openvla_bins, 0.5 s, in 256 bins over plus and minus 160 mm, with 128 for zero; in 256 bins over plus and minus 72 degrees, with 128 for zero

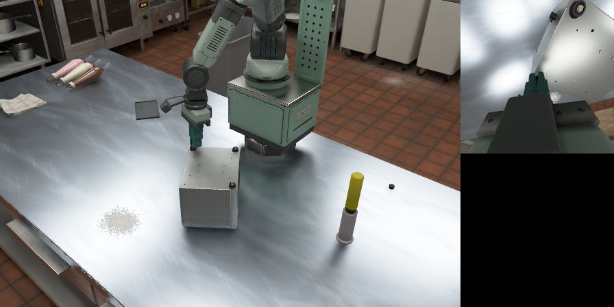R -104 -35 1319, -4 84 55, 51 49 -71, 6. Camera 892, 0 -82 -57

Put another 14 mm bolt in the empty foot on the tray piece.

128 126 125 128 137 134 0
